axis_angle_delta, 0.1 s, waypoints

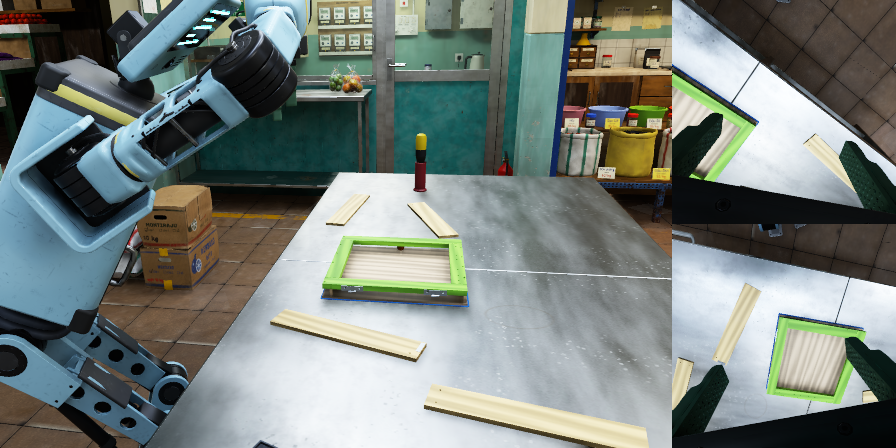R 417 -114 437, 0 0 -100, 0 100 0, 110. L 428 184 365, 0 -1 -100, 0 100 -1, 110. Base. Camera 254 -1206 563, 22 92 -34, 97 -24 -3

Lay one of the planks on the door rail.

right position: 0.0 0.0 0.0; rotation: 0.57 -0.78 -0.28 0.1
left position: 0.0 0.0 0.0
base: -0.7 -3.1 4.1
